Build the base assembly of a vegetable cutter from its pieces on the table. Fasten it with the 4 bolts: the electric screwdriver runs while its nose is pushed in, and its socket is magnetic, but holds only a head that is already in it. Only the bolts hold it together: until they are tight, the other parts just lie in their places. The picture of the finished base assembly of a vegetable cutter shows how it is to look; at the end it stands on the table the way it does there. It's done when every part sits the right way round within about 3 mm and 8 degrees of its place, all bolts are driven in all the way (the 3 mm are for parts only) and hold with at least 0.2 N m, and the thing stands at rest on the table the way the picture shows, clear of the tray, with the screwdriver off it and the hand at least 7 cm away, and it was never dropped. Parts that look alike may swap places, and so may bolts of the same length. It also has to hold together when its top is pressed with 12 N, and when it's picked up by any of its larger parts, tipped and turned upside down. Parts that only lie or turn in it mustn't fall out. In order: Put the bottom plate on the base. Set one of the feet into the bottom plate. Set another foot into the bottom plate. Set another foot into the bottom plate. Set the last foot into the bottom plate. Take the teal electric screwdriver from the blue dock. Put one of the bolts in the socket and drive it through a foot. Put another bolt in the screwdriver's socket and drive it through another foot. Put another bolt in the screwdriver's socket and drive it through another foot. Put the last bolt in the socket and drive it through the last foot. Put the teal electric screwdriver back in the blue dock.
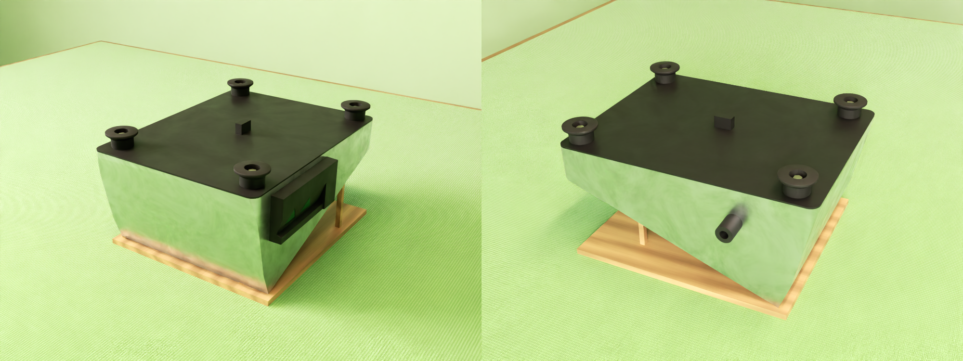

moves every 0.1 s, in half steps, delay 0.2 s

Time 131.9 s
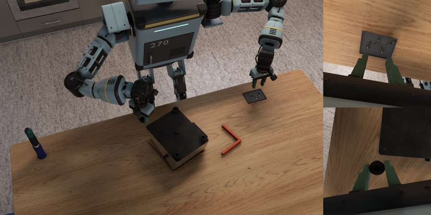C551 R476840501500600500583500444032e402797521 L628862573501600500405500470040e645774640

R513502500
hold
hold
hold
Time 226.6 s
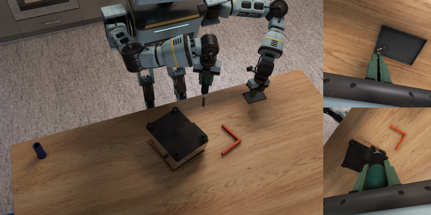C551 R545785509501600500598499478033e471749515 L617871561482598495590518540003e645780630

L410458438506452549500
L409458437510454551500
L409456434513456551500
L409454434515458552500e492516458
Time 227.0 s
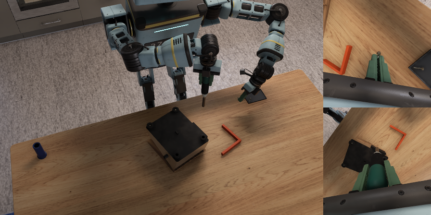C551 R545785509501600500598499478033e471748515 L595861545448584485552545572003e644782621

L410454438519462554500
L412454440521464555500
L414454440523468555500
L414452440528472557500e480534449
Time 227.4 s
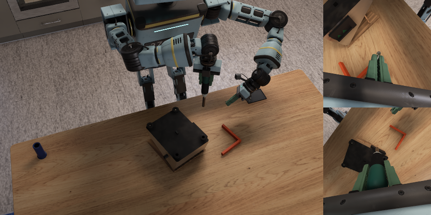C551 R545784509501600500598499478033e471748515 L577852533427565478515546587003e643785613

L414452440530476558500
L416452442531480555500
L427456446527484550500
L445466459521488539500
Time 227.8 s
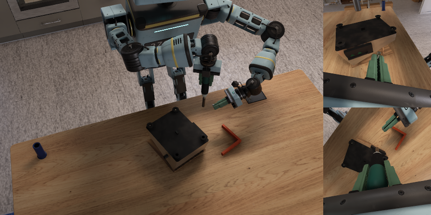C551 R545785509501600500598499478033e471748515 L558841520411536473481524595003e638793602

L462476474517494528500
L476484483511496517500
L485492491506498511500
hold
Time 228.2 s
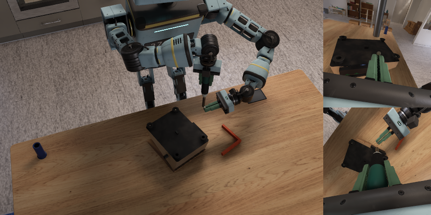C551 R545785509501600500598499478033e471748515 L547834512406516470470502595003e632802595

hold
L500500500
hold
hold
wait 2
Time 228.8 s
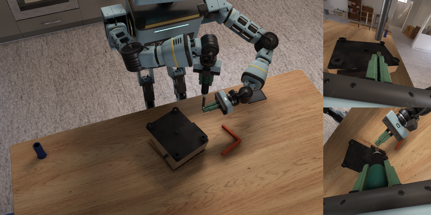C551 R545785509501600500598499478033e471748515 L546834511406513470470500595003e631803594

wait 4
R500502503
R502510509
R504516512
R504516512
R503514510
R501512504
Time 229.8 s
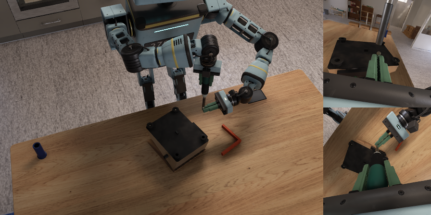C551 R546787510501600500598499478033e471750514 L546834511406513470470500595003e631803594

R501510502 L500498500
R500510500
R498510501
R498510501
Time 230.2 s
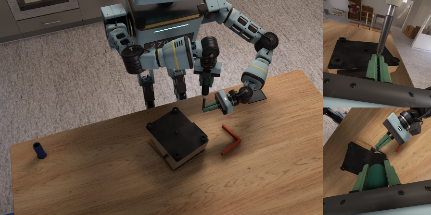C551 R546790512501600500598499478033e471751514 L546834511406513470470500595003e631803594

R500512500
R500514500
R500516500
hold
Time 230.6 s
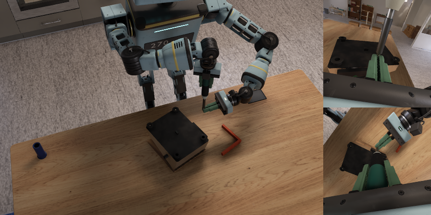C551 R546792512501600500598499478033e470752514 L546834511406514470470500595003e631803594

hold
R501508502
hold
R504506502
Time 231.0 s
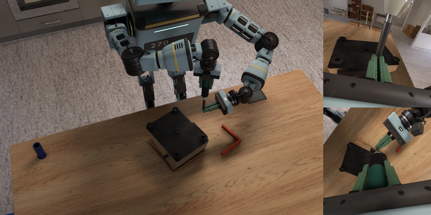C551 R546793512501600500598499478033e470753513 L546834511406514470470500595003e631803594

R504504502
R501500502
R501496502
R500494500
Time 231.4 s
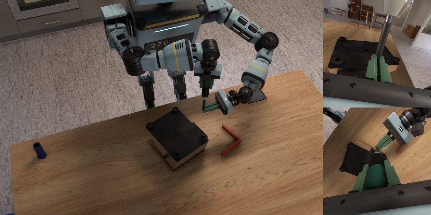C551 R547793512500600500598500478033e471753514 L546834511406514470470500595004e631803594

R501494502
hold
hold
hold
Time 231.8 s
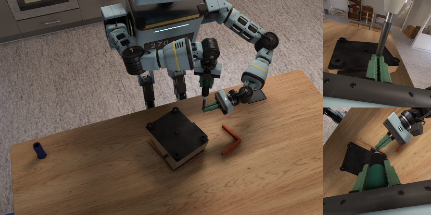C551 R547792512500600499598500478033e471752514 L546834511406513470470500595003e631803594

hold
hold
R500498500
R500496500
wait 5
L500502500500500500514
L500502500500500500513
hold
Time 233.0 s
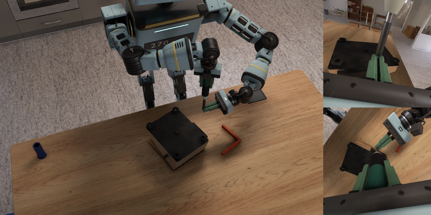C551 R547792512500600499598500478033e471752514 L546834511406513470470500595003e631803594

hold
hold
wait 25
R500492500 L505500503
R500478500 L522498508
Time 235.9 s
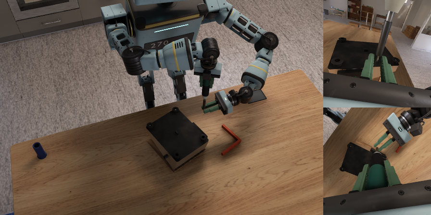C551 R547792512501600500598499478033e471752514 L546834511406513470470500595016e631803594

R495468494 L541500516495500494503
R484476477 L552508527485504481500
R471492454e474494493 L556520535475508469495e527464534
R459508433 L558532541467512455500
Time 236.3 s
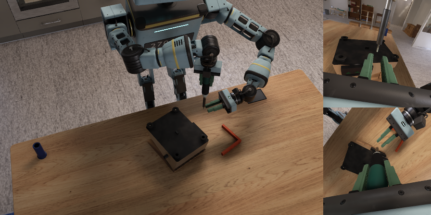C551 R546787511501600500598499479033e471751514 L552834514406516470470504595019e633802597

R452518420 L560538547462518446500
R450524417 L563542550461524444500
R450524417 L563542550461528444500
R450524417 L565542550464532445500
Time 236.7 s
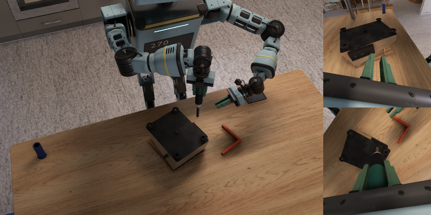C551 R537790496501600500598499478033e464752512 L565841523413540472487536592014e639794605

R450524417 L567542552467536445500
R449524420e478510495 L564542552469540445500
R452522423 L564540552473544447500
R456520428 L565538550475546449500
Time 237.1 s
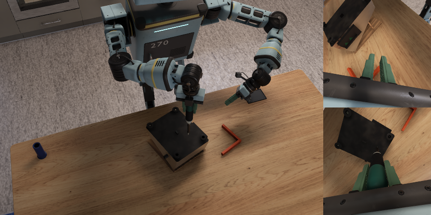C551 R526796477501600500598499478033e457756509 L580851535429566478530557576014e643787614

R459522435 L568540553479548451500
R471512451 L567536552484552451500
R482504468 L567536552487554452500e504484518
R488502482 L568538551491556453500
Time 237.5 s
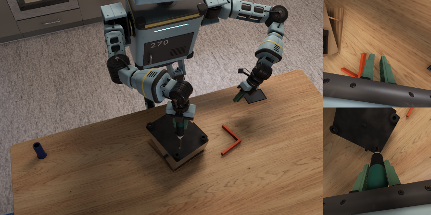C551 R516801462501600500598499478033e455759508 L594859546452586485573549547014e644783621

R493500491 L568536551495556455500
R496498495 L565534550499556457500
L559530545503552462500
L546522535503540472500
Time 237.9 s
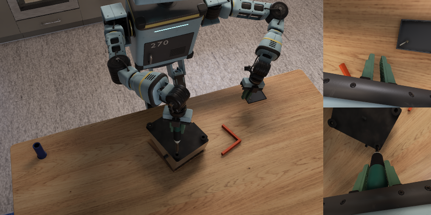C551 R513802459500600500598499478033e456760508 L610867557480598494598521507014e645781625

L531514524504528482500
L520508515503518488500
L513506510504512492500
hold
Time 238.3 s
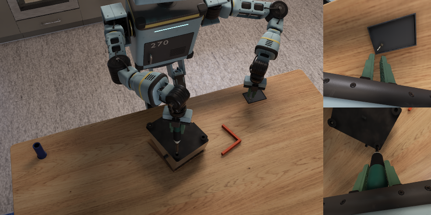C551 R513802459500600500598499478033e456760508 L619871563497600499598502480014e645781628

hold
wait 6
R501500502
R501504502
R500508500
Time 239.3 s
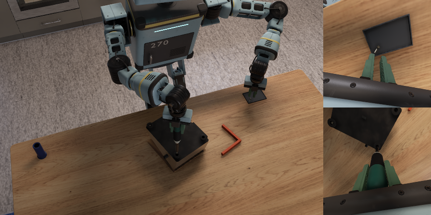C551 R513802459500600500598499478033e456760508 L620872564500600500597500476014e645781628

R498508501
R498508501
R498508501
R500508503
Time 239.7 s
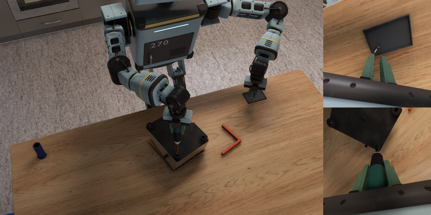C551 R514804459500600500598499478033e455761508 L620872564500600500597500476014e645781628

R501508502
R500508500
R500506500
R500502500
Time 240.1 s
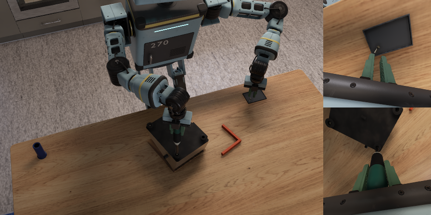C551 R513806459501600500598499478033e455762508 L620872564500600500597500476014e645781628

R500502500
R501502502
R501502502
R500502500
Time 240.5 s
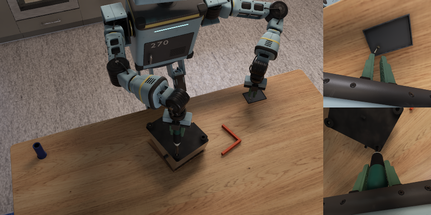C551 R513807459500600500598499478033e455763508 L620872564500600500597500476014e645781628

R500502500e497494500
R500502500
R500502500
R499500498
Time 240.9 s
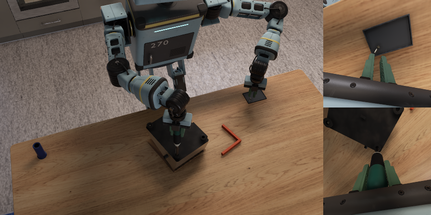C551 R514808459501600500598499478033e454763508 L620872564500600500597500476014e645781628

R499502498
R500504500
R500504500
R500502500
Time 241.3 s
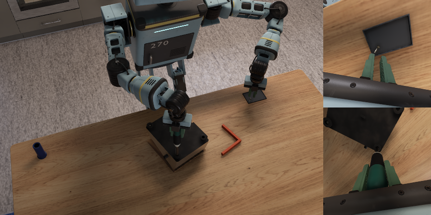C551 R513809459501600500598499478033e454763508 L620872564500600500597500476014e645781628

R500502500
R501502502
R501504502
R500498500
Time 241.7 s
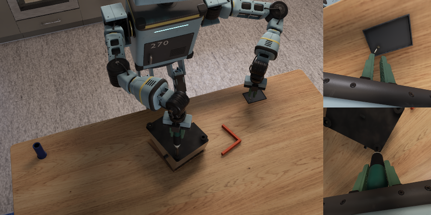C551 R513810459500600500598499478033e454763507 L620872564500600500597500476014e645781628

hold
hold
hold
hold
hold
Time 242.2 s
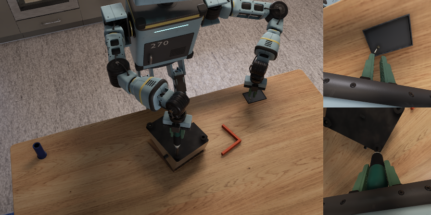C551 R513810459501600500598499478033e454764507 L620872564500600500597500476014e645782628

hold
R500500500
R500502500
R500506500
R500508500
R500510500
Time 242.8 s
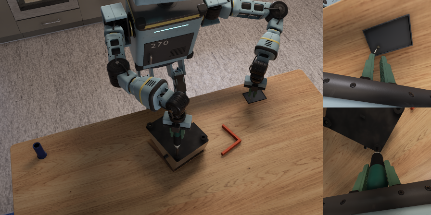C551 R513811459501600500598499478033e454764507 L620872564500600500597500476014e645781628

R500510500
hold
hold
hold
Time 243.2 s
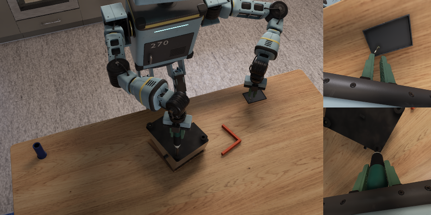C551 R514811459501600499598499478033e454764507 L620872564500600500597500476014e645781628

R500508500
hold
hold
R500508500
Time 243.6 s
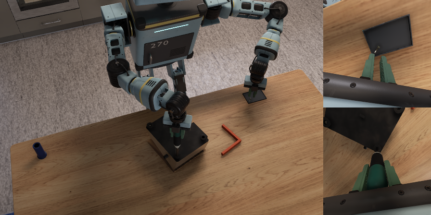C551 R514811459500600499598499478033e454764507 L620872564500600500597500476014e645782628

hold
hold
R500508500
hold
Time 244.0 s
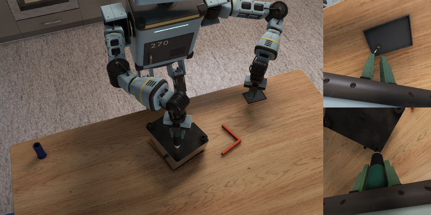C551 R514812459500600499598499478033e454764507 L620872564500600500597500476014e645782628

R499508498
hold
R500508500
R500508500
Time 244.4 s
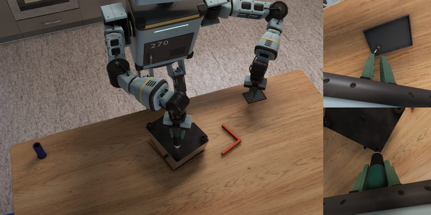C551 R514812459501600499598499478033e454764507 L620872564500600500597500476014e645781628

hold
hold
hold
hold
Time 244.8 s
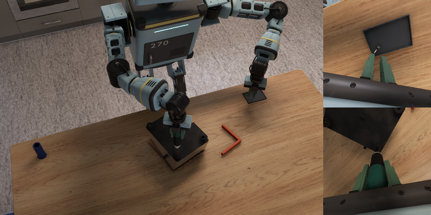C551 R514812459500600499598499478033e454764507 L620872564500600500597500476014e645781628

hold
R500508500
hold
R499508498
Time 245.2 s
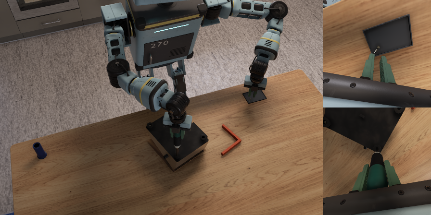C551 R514812459500600499598499478033e454765507 L620872564500600500597500476014e645781628

hold
hold
hold
hold
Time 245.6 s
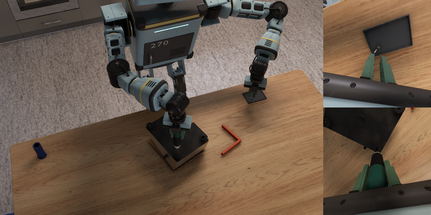C551 R514812459501600500598499478033e454765507 L620872564500600500597500476014e645781628

R500508500
hold
hold
hold
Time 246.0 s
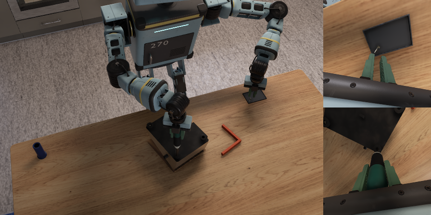C551 R514812459500600499598499478033e454765507 L620872564500600500597500476014e645781628

hold
R500508500
hold
hold
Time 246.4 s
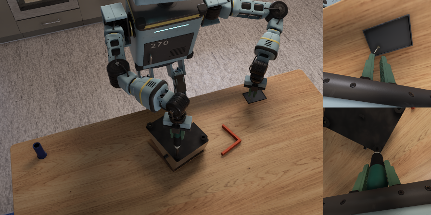C551 R514813459500600499598499478033e454765507 L620872564500600500597500476014e645781628

hold
R499508498
hold
hold
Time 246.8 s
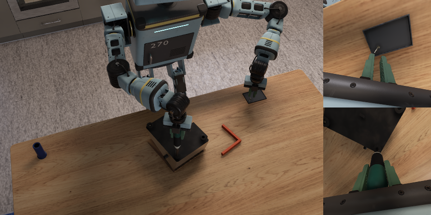C551 R514813459500600499598500479032e454765507 L620872564500600500597500476014e645781628

hold
R500508500
hold
hold
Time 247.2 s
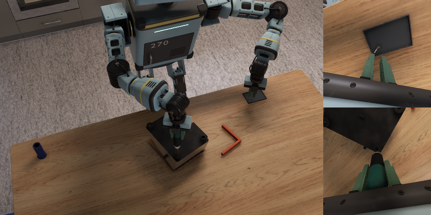C551 R514813459500600499598499479032e454765507 L620872564500600500597500476014e645781628

hold
R500504500
R500500500
R500498500
R500496500
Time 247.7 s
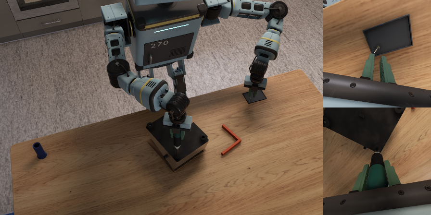C551 R514813459500600499598499478032e454765507 L620872564500600500597500476014e645781628

R500496500
hold
hold
hold
hold
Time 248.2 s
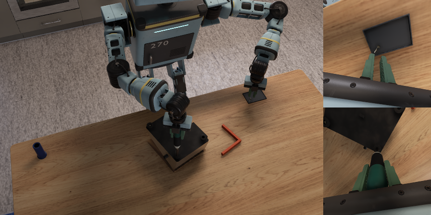C551 R514812459500600500598500478032e454765507 L620872564500600500597500476014e645782628

hold
hold
hold
hold
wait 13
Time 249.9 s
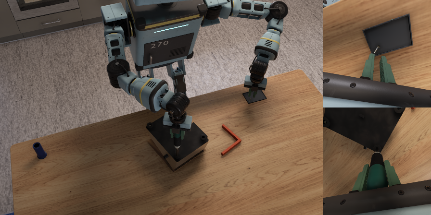C551 R514812459500600500598500478032e454765507 L620872564500600500597500476014e645781628

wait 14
R500486500 L501506504500500500505
R501468502 L503522510
R505454509 L505532516500498500500
R511458524 L502534516500498500497
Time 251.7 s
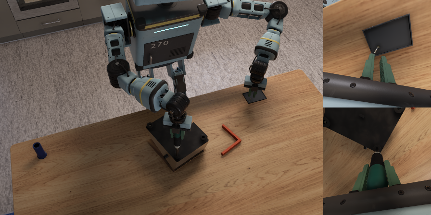C551 R514811458501600500598499478032e454763508 L620873564500600500597500476019e645782628

R524462543 L502528512
R535464564 L501520507
R542468579e501480504 L501514502500500500507
R547468585 L500512500
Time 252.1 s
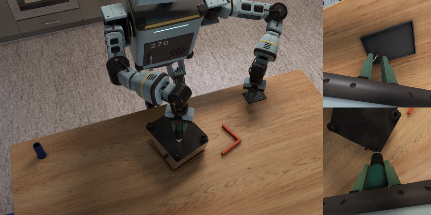C551 R516803464501600499598499478032e454760508 L621879567500600501597500477019e645783628

R548468587 L500508500
R548472587
R549466584e529476510 L500500500500500500491
R549466584
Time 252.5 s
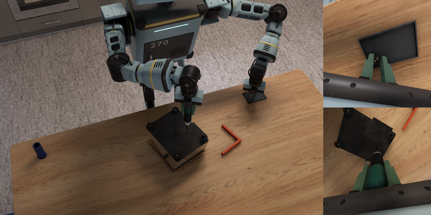C551 R527796481500600499598499478032e456757509 L621882568500600501597500477016e644784627

R547468582
R545470579
R539472569 L500498500
R527480550 L502496503
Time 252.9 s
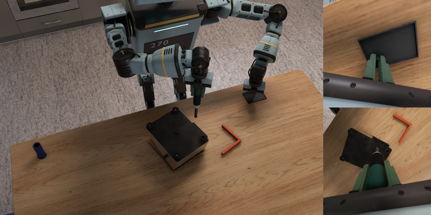C551 R538790500500600500598499478032e463752511 L621882568500600501597500477009e644784627

R518488532 L503496508
R512490518 L505498509
R506494511 L506500511
R502496503 L505502509
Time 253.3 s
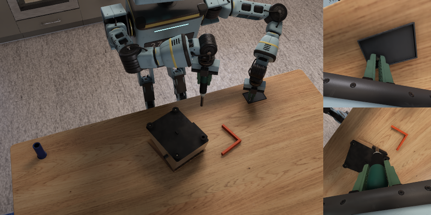C551 R544785511501600500598499478032e469750514 L621882568500600501597500477008e644784628

L501502504500500500507
R500498500
L500500500
hold
